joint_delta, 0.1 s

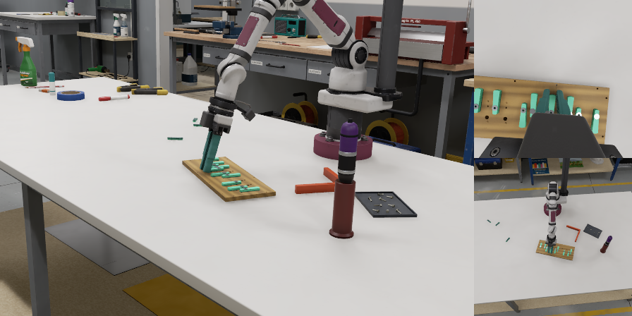R joints 7 44 104 -15 19 17, 463 -66 787, 26 -8 -96, -32 -95 0, 13. Camera 1346 1030 1213, -64 -71 -27, -75 66 2

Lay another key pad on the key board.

R500502500498498503496
